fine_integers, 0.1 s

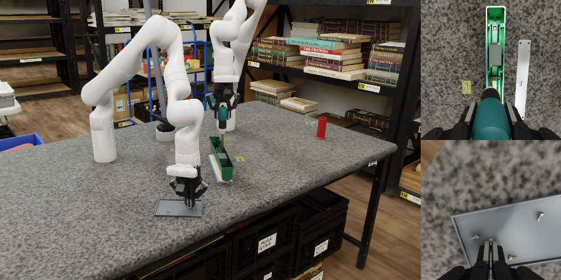R 593 -248 29, -7 8 -99, -76 -65 0, 2. L 402 31 223, 0 0 -100, -47 -88 0, 37. Camera 1412 -773 628, -75 55 -37, 59 81 1
59331,-24807,2896,-28065,13026,1431,170,40190,3110,22280,-30450,7566,66,3661

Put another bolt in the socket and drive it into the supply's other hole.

59239,-24787,2597,-28068,13029,1483,0,40040,3350,22280,-30443,7539,0,2698
